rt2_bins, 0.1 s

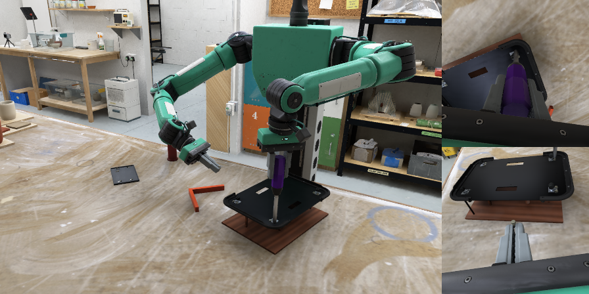R 609 -54 126, 0 89 -45, 100 0 0, 2. L 741 214 234, -3 -3 -100, 67 -74 0, 29. Base. Camera 1539 509 650, -80 -47 -38, -51 86 1

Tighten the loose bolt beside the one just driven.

0 128 128 128 128 128 128 246 128 128 129 128 128 128 255 128 128 128
